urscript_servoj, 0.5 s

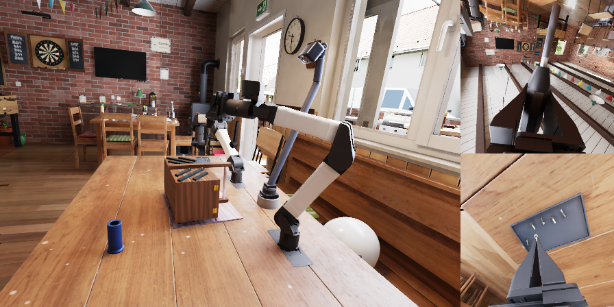R joints -72 50 49 78 91 -54, 169 -748 49, 0 -4 -100, 30 95 -4, 1. L joints 46 -30 110 8 79 -4, 289 16 393, 54 -84 1, 84 54 6, 34. Camera 474 923 483, -28 -93 -24, -96 27 7
servoj([-1.2486, 0.8804, 0.8505, 1.3687, 1.5872, -0.9447]) # right
rq_move(250) # right
servoj([0.8083, -0.5178, 1.9268, 0.1468, 1.3753, -0.0620]) # left
rq_move(139) # left

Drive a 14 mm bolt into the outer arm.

servoj([-1.0741, 0.7513, 0.9862, 1.4656, 1.4823, -0.6745]) # right
rq_move(255) # right
servoj([0.6762, -0.6671, 1.9459, 0.0918, 1.0783, -0.1519]) # left
rq_move(178) # left
